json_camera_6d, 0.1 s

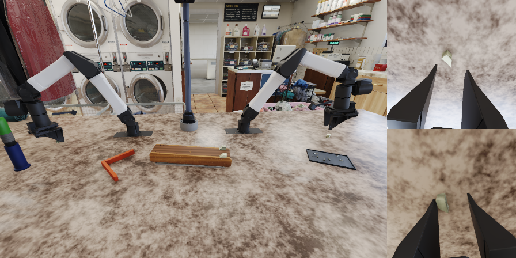R -656 47 854, 1 91 41, 85 21 -48, 44. L 672 -16 866, 18 91 37, 20 -41 89, 40. Camera 1167, -1 -91 -41
{"right": {"position": [-0.656, 0.047, 0.854], "rotation": [0.522, -0.350, 0.778, 0.853, 0.208, -0.479], "gripper": 0.044}, "left": {"position": [0.672, -0.016, 0.866], "rotation": [-0.963, 0.088, 0.254, 0.198, -0.407, 0.892], "gripper": 0.040}}

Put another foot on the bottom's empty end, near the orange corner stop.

{"right": {"position": [-0.652, 0.047, 0.851], "rotation": [0.523, -0.353, 0.776, 0.852, 0.205, -0.481], "gripper": 0.044}, "left": {"position": [0.672, -0.016, 0.866], "rotation": [-0.963, 0.086, 0.255, 0.200, -0.407, 0.891], "gripper": 0.040}}
